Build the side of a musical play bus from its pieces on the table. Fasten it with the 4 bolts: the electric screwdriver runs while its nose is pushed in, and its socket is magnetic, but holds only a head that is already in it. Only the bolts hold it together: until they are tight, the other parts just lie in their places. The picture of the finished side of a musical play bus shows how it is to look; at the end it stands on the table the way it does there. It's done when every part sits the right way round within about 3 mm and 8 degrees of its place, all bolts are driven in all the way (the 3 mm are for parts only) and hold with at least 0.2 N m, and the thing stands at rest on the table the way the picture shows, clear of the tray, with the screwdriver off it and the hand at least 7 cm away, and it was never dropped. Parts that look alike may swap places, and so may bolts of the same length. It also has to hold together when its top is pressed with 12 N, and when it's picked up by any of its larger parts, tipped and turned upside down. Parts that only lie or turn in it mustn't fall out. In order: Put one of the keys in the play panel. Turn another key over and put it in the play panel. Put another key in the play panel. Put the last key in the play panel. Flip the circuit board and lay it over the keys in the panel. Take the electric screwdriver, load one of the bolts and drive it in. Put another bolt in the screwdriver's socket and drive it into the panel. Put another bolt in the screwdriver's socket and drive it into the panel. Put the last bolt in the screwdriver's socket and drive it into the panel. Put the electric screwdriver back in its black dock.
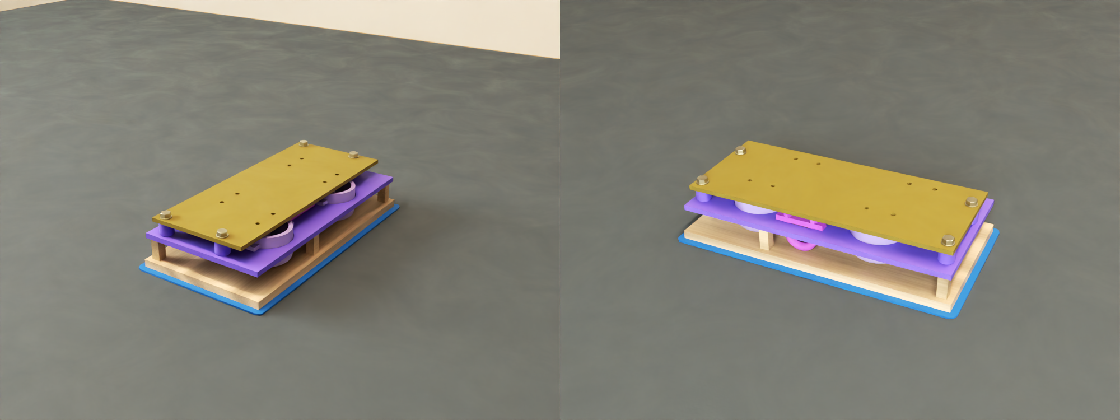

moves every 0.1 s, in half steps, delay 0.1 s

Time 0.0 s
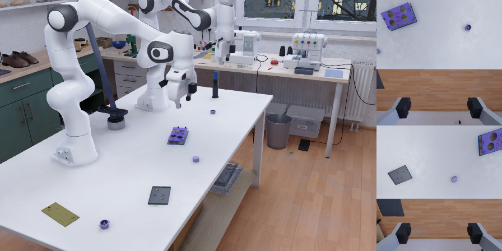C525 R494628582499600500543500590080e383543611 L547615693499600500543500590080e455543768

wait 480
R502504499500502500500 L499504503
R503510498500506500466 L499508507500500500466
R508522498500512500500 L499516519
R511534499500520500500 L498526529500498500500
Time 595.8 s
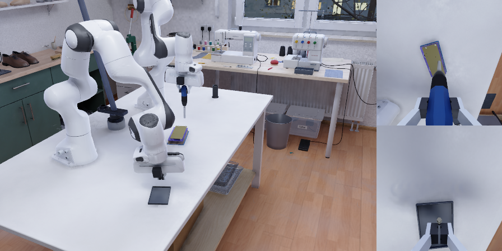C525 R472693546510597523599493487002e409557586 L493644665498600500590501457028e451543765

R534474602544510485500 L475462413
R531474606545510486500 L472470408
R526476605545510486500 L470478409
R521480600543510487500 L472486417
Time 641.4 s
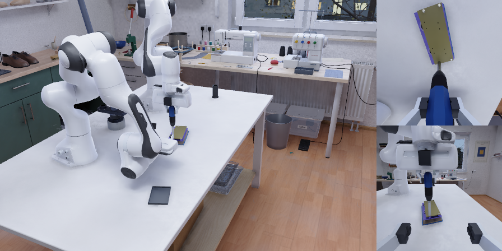C525 R470672603542486590591500457079e408568567 L479664645499600499590501457028e457550743

hold
hold
hold
hold
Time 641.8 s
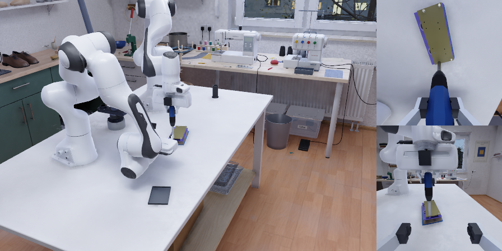C525 R470672603542486590591500457079e408568567 L479664645499600499590501457028e457550743

hold
hold
hold
hold
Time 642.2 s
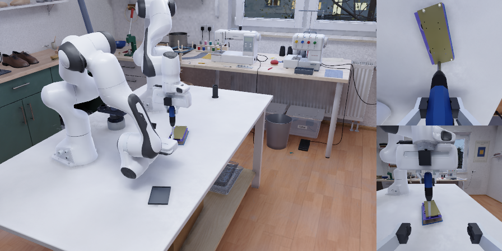C525 R470672603542486590591500457079e408568567 L479664645499600499590501457028e457550743

hold
hold
hold
hold
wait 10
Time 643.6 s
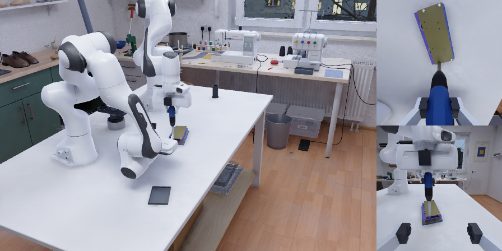C525 R470672603542486590591500457079e408568567 L479664645499600499590501457028e457550743

hold
hold
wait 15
L500504500
L501502502498500501500
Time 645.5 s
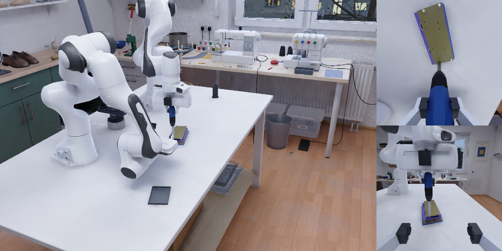C525 R470672603542486590591500457079e408568567 L479664645499600499590501457028e457550743

L508502502497500506500
L515502503496500514500
L523502504497500520500
L528504505496500523500
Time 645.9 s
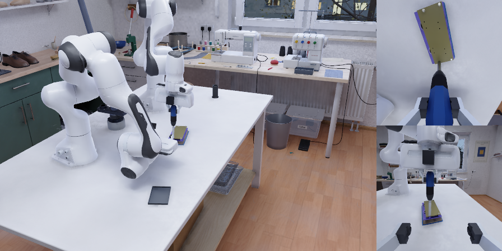C525 R470672603542486590591500457079e408568567 L481664645492600498590506457028e458550743

L529506507495500523500
L529508507495500523500
L528508505496500523500
L528510505496498523500
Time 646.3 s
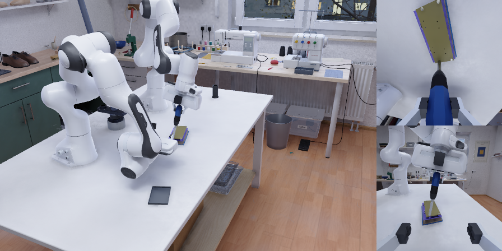C525 R470672603542486590590500457079e408568567 L487664646474596494587521456028e462551743

L527510508496498523500
L528512505496500523500
L525508504498500517500
L520504503500500512500
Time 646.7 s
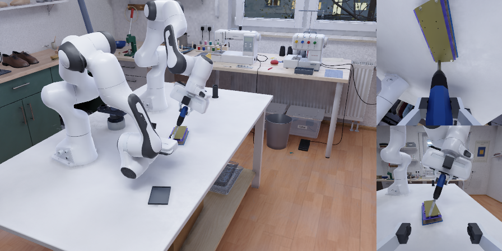C525 R470672603542486590591500457079e408568567 L493666647457590491583535456028e468553741

L513494502499500503500
L507484501501500497500
L504480500502500495500
L500484500
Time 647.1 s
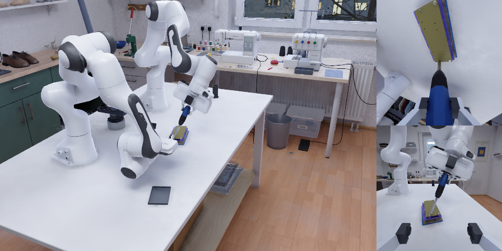C525 R470672603542486590591500457079e408568567 L495665648456589491582536456028e470554741

L500490500501500497500
hold
hold
hold
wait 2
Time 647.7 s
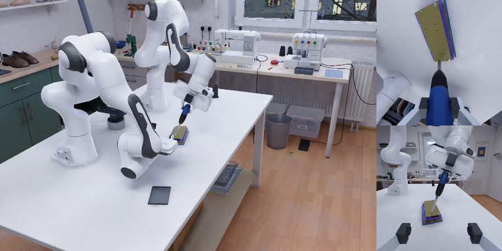C525 R470672603542486590591500457079e408568567 L495663648458590491583535456028e469553741

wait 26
L499498498499500498500
L496496497501500493500
L490492494503500485500
L484486488505500472500
L481482486505500463500
